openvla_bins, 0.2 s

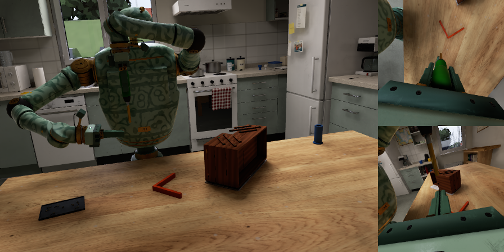R -252 28 1062, 98 -2 21, 21 25 -95, 2. L -226 -138 1022, 7 96 28, 20 26 -94, 35. Base. Camera 538, -7 -96 -28

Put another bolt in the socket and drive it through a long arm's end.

144 121 130 130 130 125 0 128 128 128 128 128 128 57 128 128 128
